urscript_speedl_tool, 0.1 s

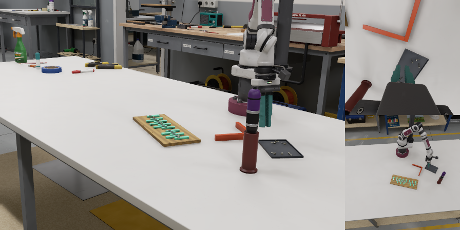R 296 379 1260, 5 99 -13, 91 1 42, 11. Camera 1213, 1 27 96, 100 -2 0

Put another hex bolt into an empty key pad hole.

speedl(in_tool([-0.052, 0.155, 0.081, 0.00, 0.34, 0.36]), a=5)
rq_move(220)
